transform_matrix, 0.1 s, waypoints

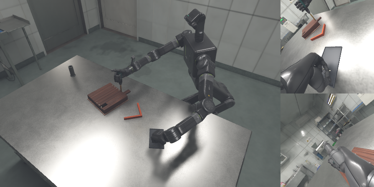R 672 220 224, 18 98 -2, 98 -18 5, 0, tips 66 94 80, 22 43 71, 5 42 71, -11 40 70, -29 46 72. L 437 618 12, -3 5 -100, -56 83 6, 0, tips 17 -38 106, 19 -51 108, 7 -45 64, -10 -43 57, -22 -41 52. Base. Camera 639 1269 1059, -9 -73 -68, -99 11 1
right matrix: -0.042 0.983 0.177 0.672 0.029 -0.176 0.984 0.220 0.999 0.047 -0.022 0.224; gripper: 0.000; thumb: 0.066 0.094 0.080; index: 0.022 0.043 0.071; middle: 0.005 0.042 0.071; ring: -0.011 0.040 0.070; little: -0.029 0.046 0.072
left matrix: -0.827 -0.561 -0.030 0.437 -0.562 0.826 0.050 0.618 -0.003 0.059 -0.998 0.012; gripper: 0.000; thumb: 0.017 -0.038 0.106; index: 0.019 -0.051 0.108; middle: 0.007 -0.045 0.064; ring: -0.010 -0.043 0.057; little: -0.022 -0.041 0.052
base: 0.000 0.000 0.000

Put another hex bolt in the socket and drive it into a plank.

right matrix: -0.034 0.983 0.182 0.672 0.016 -0.181 0.983 0.220 0.999 0.036 -0.010 0.244; thumb: 0.064 0.095 0.080; index: 0.022 0.045 0.067; middle: 0.005 0.043 0.067; ring: -0.011 0.041 0.066; little: -0.029 0.046 0.071
left matrix: -0.828 -0.561 -0.031 0.437 -0.561 0.826 0.050 0.618 -0.003 0.059 -0.998 0.032; thumb: 0.017 -0.041 0.105; index: 0.021 -0.047 0.105; ring: -0.010 -0.042 0.057; little: -0.021 -0.042 0.052
base: 0.000 0.000 -0.001
